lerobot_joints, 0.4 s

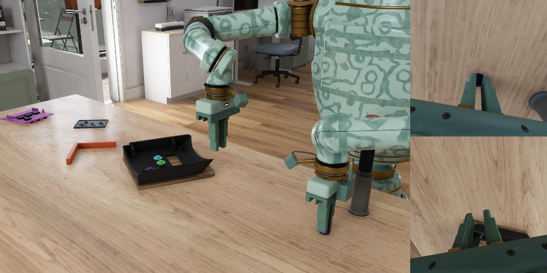R joints 89 46 -88 102 -131 104 -65, 497 -225 893, 0 0 -100, 100 -1 0, 18. L joints 76 19 -90 86 -142 97 -52, 487 64 780, 0 0 -100, -100 1 0, 10. Torso joints 288. Base. Camera 1225 366 1284, -70 -61 -37, -65 76 0
{"right_j1.pos": 89.4, "right_j2.pos": 46.1, "right_j3.pos": -88.5, "right_j4.pos": 102.1, "right_j5.pos": -130.5, "right_j6.pos": 103.7, "right_j7.pos": -65.5, "right_grip.pos": 17, "left_j1.pos": 75.7, "left_j2.pos": 19.3, "left_j3.pos": -89.9, "left_j4.pos": 86.0, "left_j5.pos": -141.6, "left_j6.pos": 97.2, "left_j7.pos": -51.7, "left_grip.pos": 10, "t1.pos": 287.9, "forward.pos": 0.0, "left.pos": 0.0, "turn_left.pos": 0.0}

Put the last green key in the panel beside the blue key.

{"right_j1.pos": 89.4, "right_j2.pos": 46.1, "right_j3.pos": -88.5, "right_j4.pos": 102.1, "right_j5.pos": -130.5, "right_j6.pos": 103.8, "right_j7.pos": -65.4, "right_grip.pos": 17, "left_j1.pos": 76.6, "left_j2.pos": 19.7, "left_j3.pos": -89.8, "left_j4.pos": 87.2, "left_j5.pos": -141.3, "left_j6.pos": 98.1, "left_j7.pos": -51.5, "left_grip.pos": 0, "t1.pos": 287.9, "forward.pos": 0.0, "left.pos": 0.2, "turn_left.pos": 0.0}
